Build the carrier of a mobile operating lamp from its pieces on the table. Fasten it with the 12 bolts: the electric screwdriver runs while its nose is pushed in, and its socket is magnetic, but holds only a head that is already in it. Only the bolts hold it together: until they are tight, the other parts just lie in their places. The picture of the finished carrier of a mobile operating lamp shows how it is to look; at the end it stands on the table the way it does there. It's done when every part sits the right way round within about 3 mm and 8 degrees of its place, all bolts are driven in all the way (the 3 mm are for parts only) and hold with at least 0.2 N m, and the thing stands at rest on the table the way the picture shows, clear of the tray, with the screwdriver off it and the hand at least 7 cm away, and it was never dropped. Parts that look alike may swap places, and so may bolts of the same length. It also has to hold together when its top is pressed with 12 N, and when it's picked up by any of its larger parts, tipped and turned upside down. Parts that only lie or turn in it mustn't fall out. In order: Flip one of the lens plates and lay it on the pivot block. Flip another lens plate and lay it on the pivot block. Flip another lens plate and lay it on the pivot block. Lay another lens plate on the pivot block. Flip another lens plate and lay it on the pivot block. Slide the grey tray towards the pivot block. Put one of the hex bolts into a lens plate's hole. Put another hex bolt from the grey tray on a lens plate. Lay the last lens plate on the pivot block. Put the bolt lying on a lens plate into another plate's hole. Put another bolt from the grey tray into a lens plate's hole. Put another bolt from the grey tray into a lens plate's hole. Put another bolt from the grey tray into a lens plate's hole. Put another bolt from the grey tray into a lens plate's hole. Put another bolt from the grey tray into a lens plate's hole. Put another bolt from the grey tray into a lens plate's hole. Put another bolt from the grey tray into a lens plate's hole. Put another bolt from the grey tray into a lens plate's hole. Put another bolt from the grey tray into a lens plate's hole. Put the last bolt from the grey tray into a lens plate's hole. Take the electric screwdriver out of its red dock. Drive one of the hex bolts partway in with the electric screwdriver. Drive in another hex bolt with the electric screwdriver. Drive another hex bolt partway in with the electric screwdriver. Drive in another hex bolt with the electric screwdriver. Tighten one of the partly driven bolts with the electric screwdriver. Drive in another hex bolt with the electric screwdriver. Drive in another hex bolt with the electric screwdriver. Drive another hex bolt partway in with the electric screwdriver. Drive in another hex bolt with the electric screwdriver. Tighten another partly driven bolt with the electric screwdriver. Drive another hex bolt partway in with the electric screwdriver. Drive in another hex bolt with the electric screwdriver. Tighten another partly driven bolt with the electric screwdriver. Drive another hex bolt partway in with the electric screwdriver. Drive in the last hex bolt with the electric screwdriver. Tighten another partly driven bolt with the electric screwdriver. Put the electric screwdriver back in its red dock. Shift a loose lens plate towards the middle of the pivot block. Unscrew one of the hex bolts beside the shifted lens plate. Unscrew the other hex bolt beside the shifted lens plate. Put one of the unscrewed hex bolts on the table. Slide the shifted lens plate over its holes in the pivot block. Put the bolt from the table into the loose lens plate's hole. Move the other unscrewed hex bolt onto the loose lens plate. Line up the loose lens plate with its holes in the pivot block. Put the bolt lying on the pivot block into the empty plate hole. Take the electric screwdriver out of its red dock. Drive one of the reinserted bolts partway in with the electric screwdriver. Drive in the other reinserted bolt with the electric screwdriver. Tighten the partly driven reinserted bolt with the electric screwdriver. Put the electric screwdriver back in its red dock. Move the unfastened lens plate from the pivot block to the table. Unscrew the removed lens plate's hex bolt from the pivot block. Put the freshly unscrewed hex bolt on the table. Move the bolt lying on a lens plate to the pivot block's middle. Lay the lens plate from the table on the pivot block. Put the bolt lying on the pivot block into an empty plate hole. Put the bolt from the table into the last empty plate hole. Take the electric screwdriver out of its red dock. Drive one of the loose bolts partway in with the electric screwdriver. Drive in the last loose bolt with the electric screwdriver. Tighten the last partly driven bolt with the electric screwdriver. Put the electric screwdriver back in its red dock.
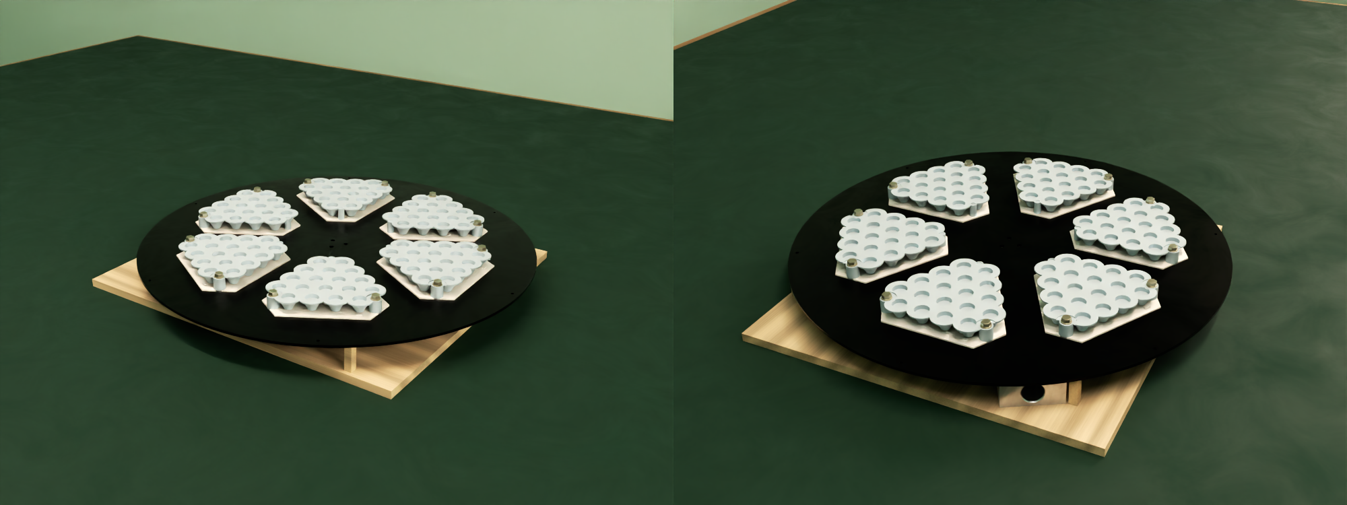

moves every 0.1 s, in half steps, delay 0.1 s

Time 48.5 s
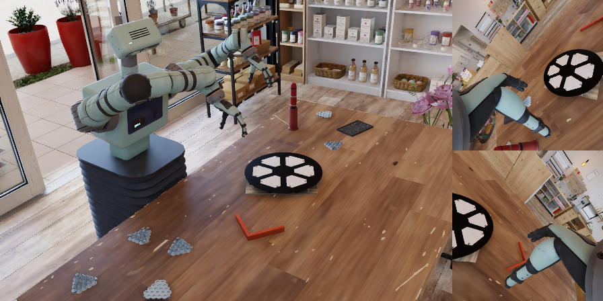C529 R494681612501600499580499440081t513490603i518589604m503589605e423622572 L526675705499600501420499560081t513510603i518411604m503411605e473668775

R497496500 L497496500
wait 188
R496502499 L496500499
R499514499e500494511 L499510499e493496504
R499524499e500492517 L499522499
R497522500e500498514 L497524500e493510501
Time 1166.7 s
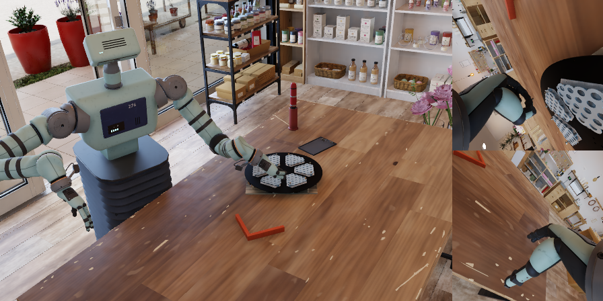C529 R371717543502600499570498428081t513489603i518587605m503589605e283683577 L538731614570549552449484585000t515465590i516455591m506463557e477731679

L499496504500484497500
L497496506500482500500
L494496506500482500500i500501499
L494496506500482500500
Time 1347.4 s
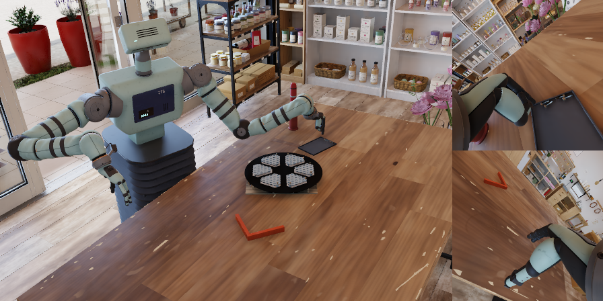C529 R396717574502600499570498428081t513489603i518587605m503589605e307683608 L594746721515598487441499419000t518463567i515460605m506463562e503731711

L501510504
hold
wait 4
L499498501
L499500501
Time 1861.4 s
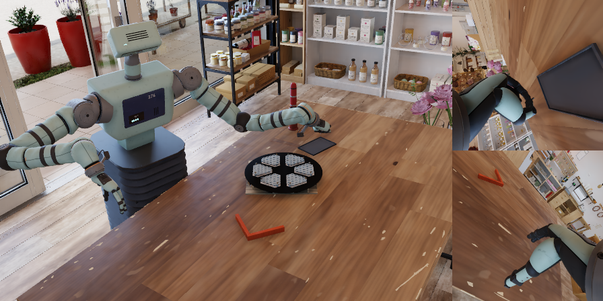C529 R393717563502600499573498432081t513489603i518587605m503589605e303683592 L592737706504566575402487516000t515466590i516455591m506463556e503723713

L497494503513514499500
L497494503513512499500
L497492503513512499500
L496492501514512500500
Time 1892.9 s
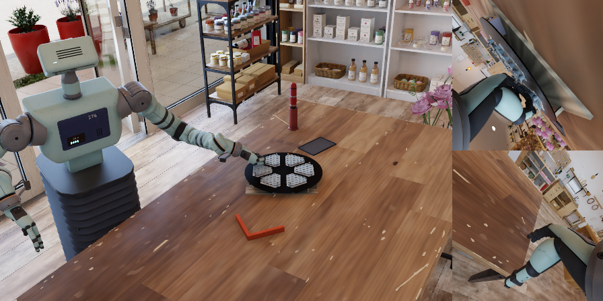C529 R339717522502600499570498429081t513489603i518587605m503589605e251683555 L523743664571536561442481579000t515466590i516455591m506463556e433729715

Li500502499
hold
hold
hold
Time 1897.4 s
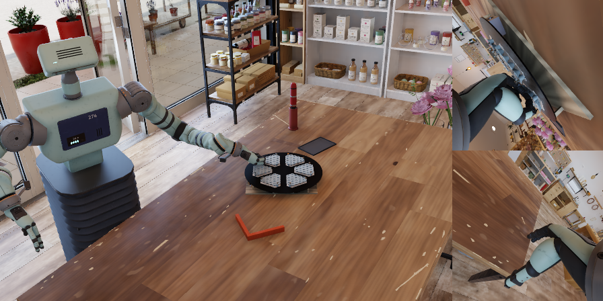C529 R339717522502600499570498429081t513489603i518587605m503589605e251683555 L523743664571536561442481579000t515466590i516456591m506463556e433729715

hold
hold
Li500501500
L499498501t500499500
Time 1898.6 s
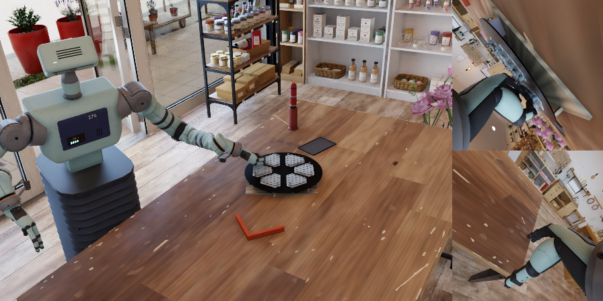C529 R339717522502600499570498429081t513489603i518587605m503589605e251683555 L523743664571536561442481579000t515467590i516454591m506463556e433730715

Li499499500
hold
hold
hold
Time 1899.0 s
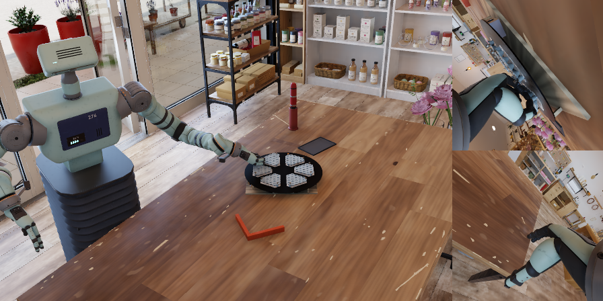C529 R339717522502600499570498429081t513489603i518587605m503589605e251683555 L522743664571536561442481579000t515468590i516453591m506463556e433730715

Li500500501
hold
hold
hold
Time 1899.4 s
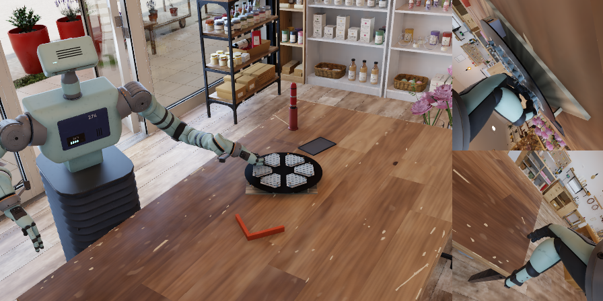C529 R339717522502600499570498429081t513489603i518587605m503589605e251683555 L522743664571536561442481579000t515468590i515453591m506463556e433730715

hold
hold
hold
hold
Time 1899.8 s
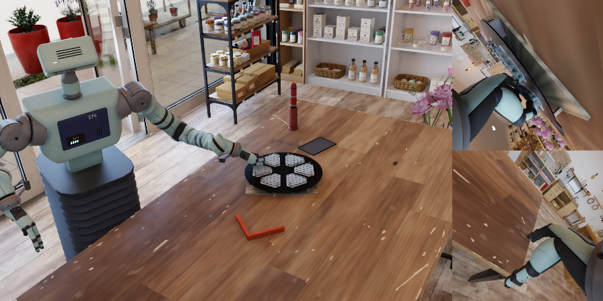C529 R339717522502600499570498429081t513489603i518587605m503589605e251683555 L522743664571536561442481579000t515468590i515453592m506463556e433730715

hold
hold
hold
Li500501500
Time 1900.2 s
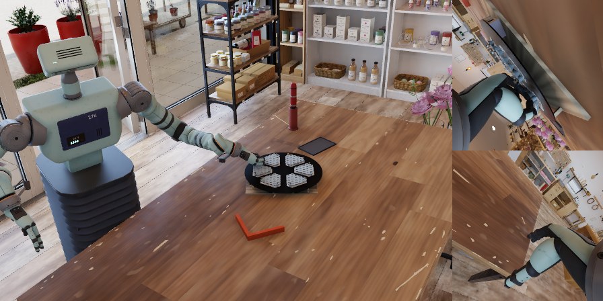C529 R339717522502600499570498429081t513489603i518587605m503589605e251683555 L522743664571536561442481579000t515468590i515453592m506463556e433730715

hold
hold
hold
hold
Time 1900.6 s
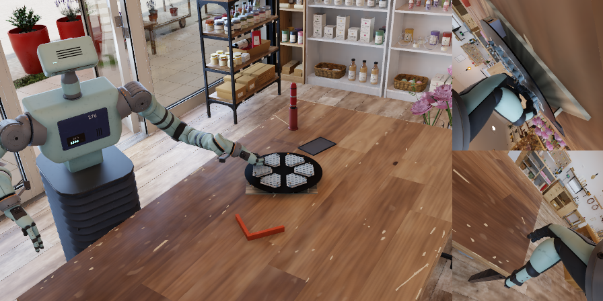C529 R339717522502600499570498429081t513489603i518587605m503589605e251683555 L522743664571536561442481579000t515468590i516454592m506463556e433730715

Li500500499
hold
hold
Li500499500
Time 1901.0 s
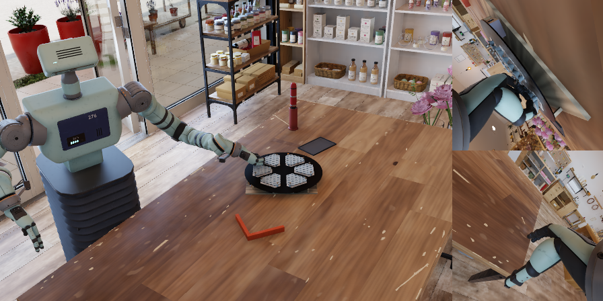C529 R339717522502600499570498429081t513489603i518587605m503589605e251683555 L522743664571536561442481579000t515468590i516454591m506463556e433730715

hold
hold
hold
hold
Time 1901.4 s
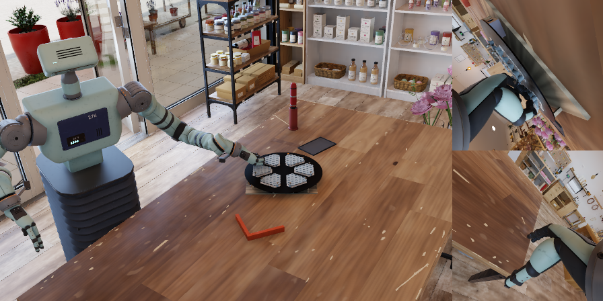C529 R339717522502600499570498429081t513489603i518587605m503589605e251683555 L522743664571536561442481579000t515468590i516453591m506463556e433730715

Li499499501
hold
hold
hold
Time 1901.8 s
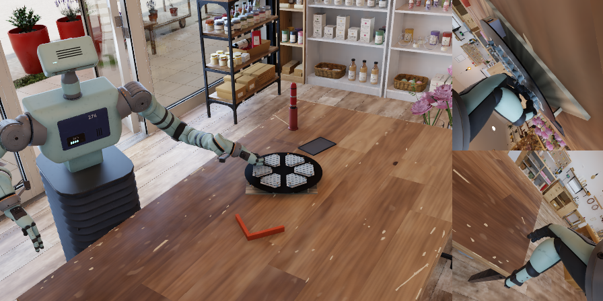C529 R339717522502600499570498429081t513489603i518587605m503589605e251683555 L522743664571536561442481579000t515468590i516453591m506463556e433730715

hold
Lm500500501
hold
hold
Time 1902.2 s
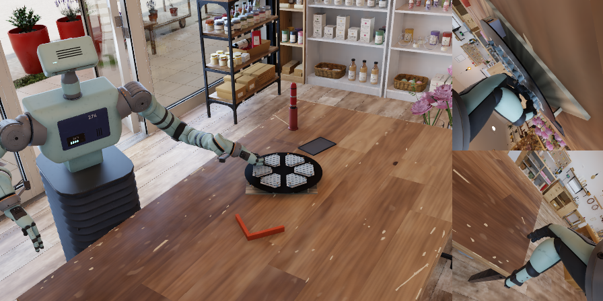C529 R339717522502600499570498429081t513489603i518587605m503589605e251683555 L522743664571536561442481579000t515468590i515453591m506463557e433730715

hold
hold
hold
hold
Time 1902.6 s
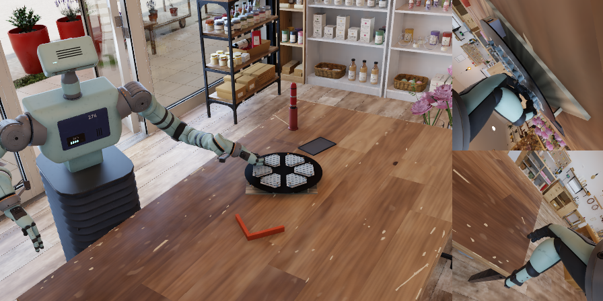C529 R339717522502600499570498429081t513489603i518587605m503589605e251683555 L522743664571536561442481579000t515468590i515453591m506463557e433730715

hold
hold
hold
hold
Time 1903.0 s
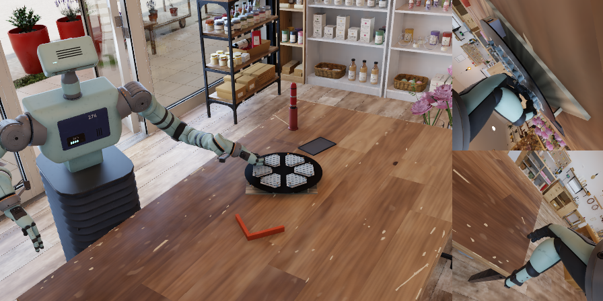C529 R339717522502600499570498429081t513489603i518587605m503589605e251683555 L522743664571536561442481579000t515468590i515453591m506463557e433730715

hold
hold
hold
hold
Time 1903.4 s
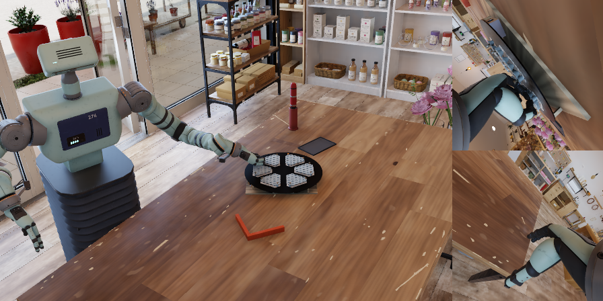C529 R339717522502600499570498429081t513489603i518587605m503589605e251683555 L522743664571536561442481579000t515468590i515453591m506463557e433730715

L500496500
L501494501i500501500
L500494503
hold
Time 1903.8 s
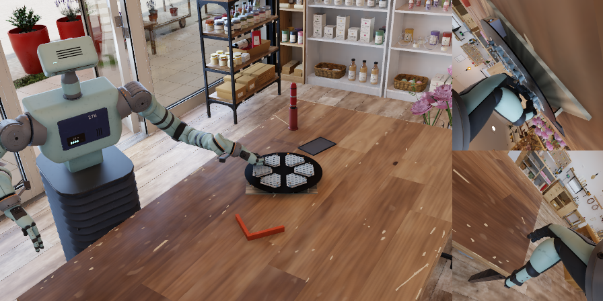C529 R339717522502600499570498429081t513489603i518587605m503589605e251683555 L523743664571536561442481579000t515468590i515453591m506463557e433730715

Li500499500m500500502
Lt500501500i500499500m500500503
Lm499500503
hold
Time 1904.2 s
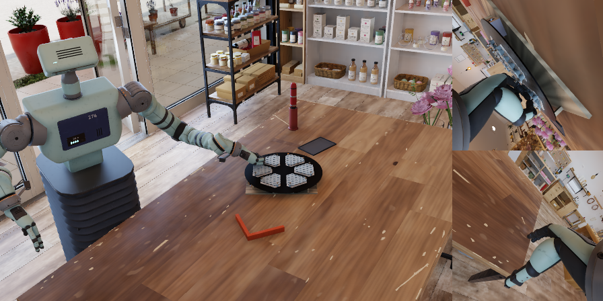C529 R339717522502600499570498429081t513489603i518587605m503589605e251683555 L522743664571536561442481579000t515468590i516453591m506464559e433730715

Lm500500501
Lm500500501
Lm500500502
hold
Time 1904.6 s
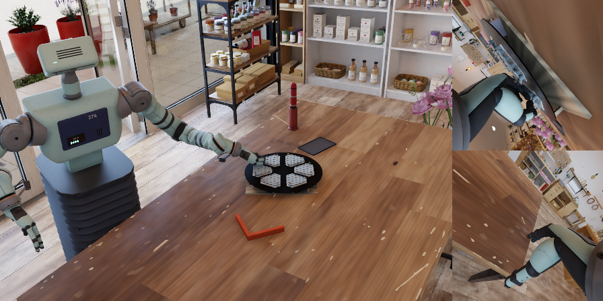C529 R339717522502600499570498429081t513489603i518587605m503589605e251683555 L522743664571536561442481579000t515468590i516453591m505464561e433730715

Lt500502500i500498500
Lt500505500i499495500
L500496503i499495500
Li499495500
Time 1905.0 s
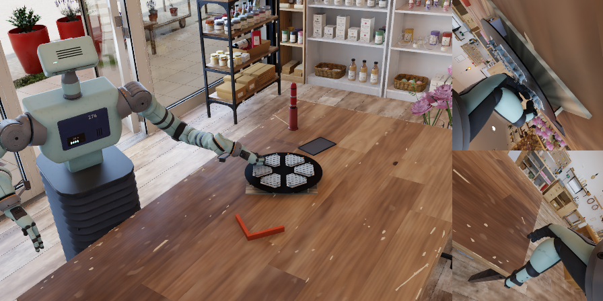C529 R339717522502600499570498429081t513489603i518587605m503589605e251683555 L522743664571536561442481579002t515471590i515450591m505464562e433729715

L499496501i500499500
L497496500
L497494497
L493486496
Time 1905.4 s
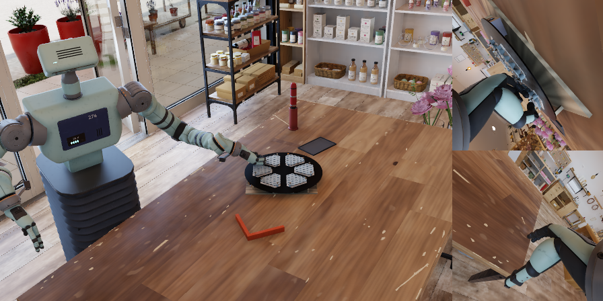C529 R339717522502600499570498429081t513489603i518587605m503589605e251683555 L522742664571536561442481579005t515473590i515447591m505464562e433730714

L487476493
L486460494
L487446496
L490448496
